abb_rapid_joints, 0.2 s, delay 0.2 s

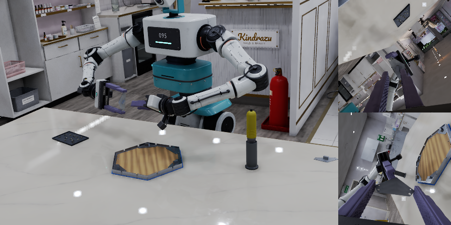R joints 49 56 -77 103 -16 42 -29, 398 -24 169, 0 100 -7, 18 -7 -98, 85. L joints 47 62 -70 104 156 -48 -134, 400 76 172, -1 -99 -17, 83 -10 55, 26. Torso joints 335. Base. Camera 1464 1359 721, -66 -68 -34, -70 71 -7
T_ROB_R: MoveAbsJ [48.9,55.5,-77.2,103.3,-16.1,42.3,-28.8], vmax, fine, tool0;
T_ROB_R: g_MoveTo 84.8;
T_ROB_L: MoveAbsJ [46.7,62.3,-70.2,104.0,155.9,-48.4,-133.9], vmax, fine, tool0;
T_ROB_L: g_MoveTo 25.6;
Set_torso [335.3];
Set_base [0.0,0.0,0.0];

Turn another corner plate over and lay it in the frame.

T_ROB_R: MoveAbsJ [46.7,52.0,-75.7,102.3,-14.2,41.5,-31.0], vmax, fine, tool0;
T_ROB_R: g_MoveTo 74.8;
T_ROB_L: MoveAbsJ [34.4,54.9,-59.0,100.9,156.9,-50.1,-144.1], vmax, fine, tool0;
Set_torso [334.4];
Set_base [-0.3,0.0,0.0];
